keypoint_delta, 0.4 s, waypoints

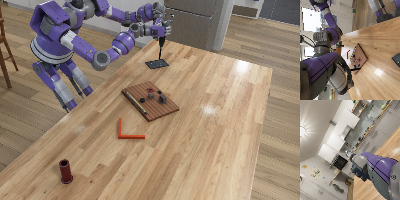R 168 613 1534, 70 -3 71, 71 -3 -70, 0, tips 66 95 80, 22 46 83, 5 43 80, -11 40 78. L 128 730 1566, 54 70 -47, 69 -4 73, 0, tips 18 -39 106, 19 -51 108, 7 -45 62, -10 -43 56. Base. Camera 1717, 5 62 79, 100 -8 0

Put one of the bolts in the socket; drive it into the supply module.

R500499500499501500499501500t499501500i500500496m500501495r500500496 L467469504507456456502464465t500496498i500504498r500500500 B500500500
